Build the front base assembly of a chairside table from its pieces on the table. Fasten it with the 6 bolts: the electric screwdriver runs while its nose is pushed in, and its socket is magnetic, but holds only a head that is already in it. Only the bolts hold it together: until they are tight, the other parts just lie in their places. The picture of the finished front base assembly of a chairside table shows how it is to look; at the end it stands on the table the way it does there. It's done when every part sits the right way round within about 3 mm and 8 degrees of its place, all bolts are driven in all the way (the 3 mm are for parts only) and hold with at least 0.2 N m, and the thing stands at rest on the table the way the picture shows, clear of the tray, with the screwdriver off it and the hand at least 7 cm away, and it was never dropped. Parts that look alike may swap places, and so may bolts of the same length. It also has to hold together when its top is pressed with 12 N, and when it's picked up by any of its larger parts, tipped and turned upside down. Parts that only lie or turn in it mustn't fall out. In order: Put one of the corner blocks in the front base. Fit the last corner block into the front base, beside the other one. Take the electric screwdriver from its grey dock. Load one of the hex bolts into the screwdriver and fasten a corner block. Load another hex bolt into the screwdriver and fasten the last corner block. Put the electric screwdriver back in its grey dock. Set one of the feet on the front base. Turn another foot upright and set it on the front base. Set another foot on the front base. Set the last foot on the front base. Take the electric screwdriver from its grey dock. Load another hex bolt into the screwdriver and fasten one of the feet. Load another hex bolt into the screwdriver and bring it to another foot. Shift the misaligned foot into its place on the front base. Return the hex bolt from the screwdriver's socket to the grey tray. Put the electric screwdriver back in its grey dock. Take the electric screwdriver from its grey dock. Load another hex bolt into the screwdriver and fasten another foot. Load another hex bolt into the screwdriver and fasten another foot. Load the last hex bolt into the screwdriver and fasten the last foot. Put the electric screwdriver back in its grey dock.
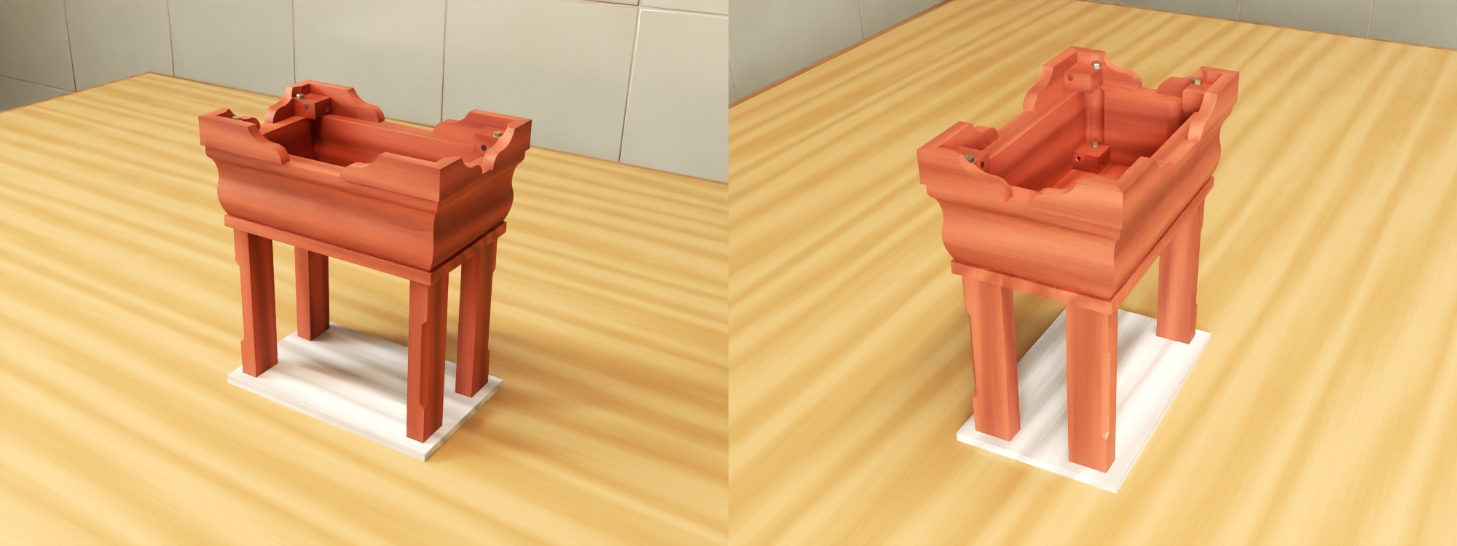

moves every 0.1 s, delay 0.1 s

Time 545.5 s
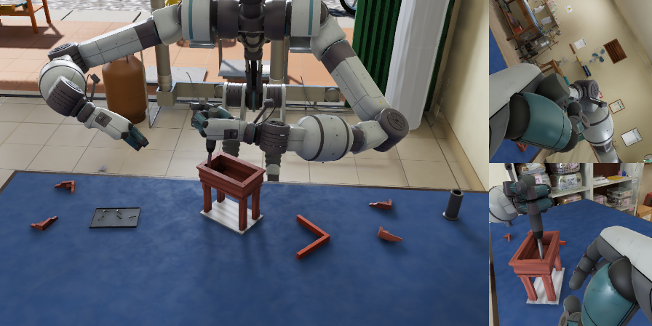C533 R419697579550579535566492425002t524542633i527575635m509554593e340674683 L461671584432488572572499569000t548423628i530449581m508450581e616706614

L496502504497500497500
R500500500 L496501503497499497500
L495502503498499497500
L495501504498500497500
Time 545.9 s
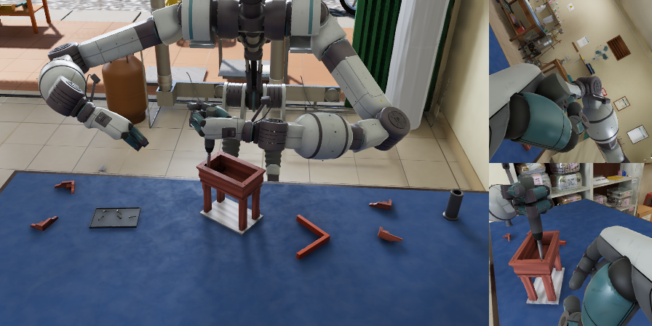C533 R419697579550579535566492425002t524542633i527575635m509554593e340674683 L459673585431492572572499569000t548423628i530449581m508450581e616704612

L496502504497500497500
L496502503497500497500e503488493
L497503502
L499502501499500498500
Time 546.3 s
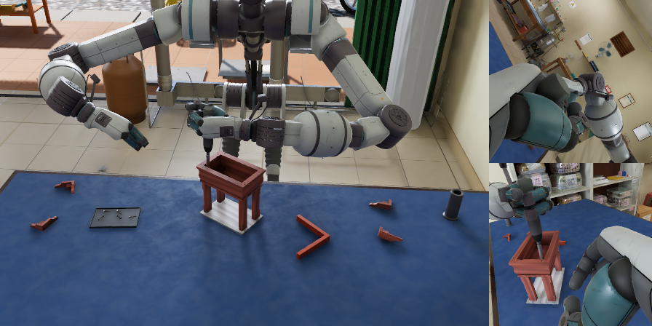C533 R419697579550579535566492425002t524542633i527575635m509554593e340674683 L457674586431496572572499569000t548423628i530449581m508450581e616701610

L500502501
hold
hold
Li502494491
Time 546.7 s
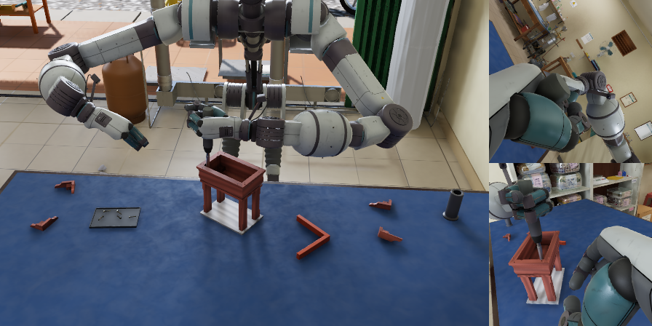C533 R419697579550579535566492425002t524542633i527575635m509554593e340674683 L457674587431496572572498569000t548423628i530449581m508450581e617701610

hold
hold
hold
Li501493491
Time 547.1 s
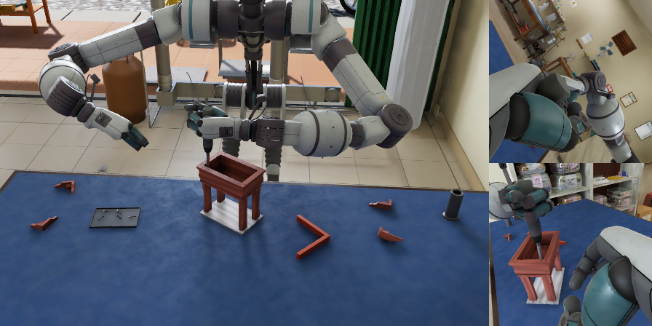C533 R419697579550579535566492425002t524542633i527575635m509554593e340674683 L457674587431496572572498569000t548423628i531449581m508450581e617701610

hold
hold
Li501494491
hold
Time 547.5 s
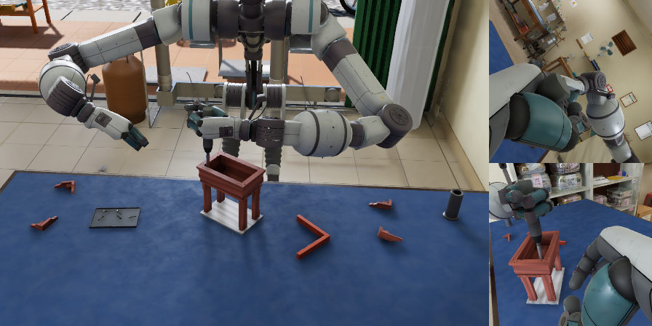C533 R419697579550579535566492425002t524542633i527575635m509554593e340674683 L457674587431496572572498569000t548423628i530449581m508450581e617701610

Li500493491
hold
hold
Lm500493493
